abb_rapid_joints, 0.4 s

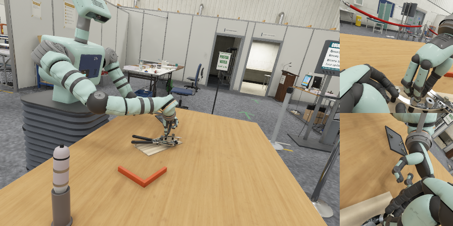R joints 66 27 -44 64 105 -81 -26, 581 -36 50, -1 -1 -100, 10 100 -1, 4, tips 13 31 105, 20 47 105, 6 49 106. L joints 38 12 -9 76 87 -67 30, 574 16 55, -22 -84 -50, -97 26 0, 5, tips 15 -27 90, 15 -52 92, 5 -36 62. Torso joints 205. Base. Camera 739 -945 449, -16 94 -30, 97 21 14
T_ROB_R: MoveAbsJ [66.3,26.6,-44.3,64.0,105.4,-81.1,-26.1], vmax, fine, tool0;
T_ROB_R: g_MoveTo 4.4;
T_ROB_R: Set_thumb [12.9,30.8,104.6];
T_ROB_R: Set_index [19.5,46.6,105.3];
T_ROB_R: Set_middle [5.7,49.0,105.7];
T_ROB_L: MoveAbsJ [38.3,11.6,-9.0,75.9,87.1,-66.7,30.4], vmax, fine, tool0;
T_ROB_L: g_MoveTo 4.7;
T_ROB_L: Set_thumb [14.7,-27.0,90.2];
T_ROB_L: Set_index [15.0,-52.1,91.7];
T_ROB_L: Set_middle [5.3,-36.5,62.4];
Set_torso [205.0];
Set_base [0.0,0.0,0.0];

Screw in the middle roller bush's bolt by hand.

T_ROB_R: MoveAbsJ [60.7,31.4,-48.9,85.7,68.0,-72.4,36.5], vmax, fine, tool0;
T_ROB_R: g_MoveTo 0.0;
T_ROB_R: Set_thumb [13.3,34.8,103.9];
T_ROB_R: Set_index [19.2,45.6,105.2];
T_ROB_R: Set_middle [5.5,46.1,104.6];
T_ROB_L: g_MoveTo 4.2;
T_ROB_L: Set_thumb [14.9,-27.5,90.3];
T_ROB_L: Set_index [15.0,-52.2,91.7];
T_ROB_L: Set_middle [5.3,-36.6,62.0];
Set_base [0.0,-0.1,0.0];
